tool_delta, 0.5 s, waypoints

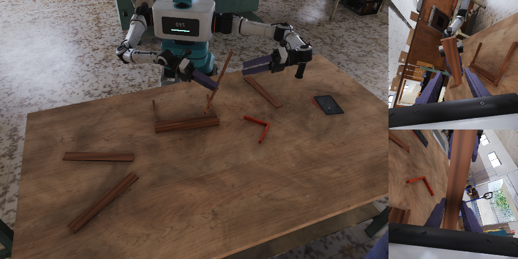R 91 706 974, 84 26 -48, -6 -83 -56, 41. L 223 650 1029, -97 20 -13, 11 86 49, 62. Base. Camera 1693, 0 70 71, 100 0 0

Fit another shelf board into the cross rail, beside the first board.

R435453412536452520490 L500499495500500500500 B500500500
